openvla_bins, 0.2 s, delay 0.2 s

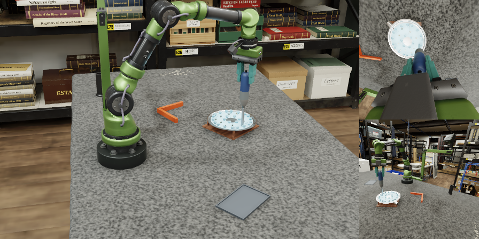R 240 -148 1596, 2 88 47, 84 24 -48, 34. Camera 1534, 1 -90 -43

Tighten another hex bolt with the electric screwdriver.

128 126 127 128 128 128 0
